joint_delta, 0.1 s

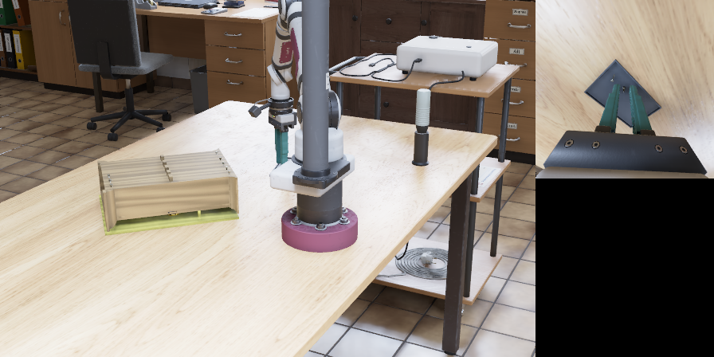R joints 50 46 97 -11 44 64, 276 -331 792, 0 0 -100, 82 -57 0, 17. Camera -715 1460 1517, 47 -81 -35, -87 -49 -2

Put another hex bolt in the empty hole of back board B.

R500501500500499500496
